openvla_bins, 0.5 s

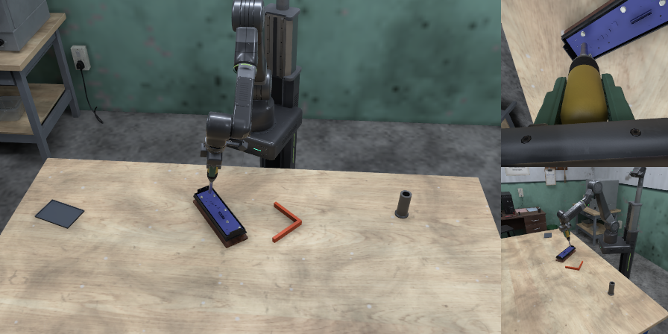R -128 3 1772, -14 57 81, 2 82 -57, 36. Base. Camera 1344, -2 -77 -64

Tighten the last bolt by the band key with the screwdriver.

97 108 146 80 146 108 0 128 128 128
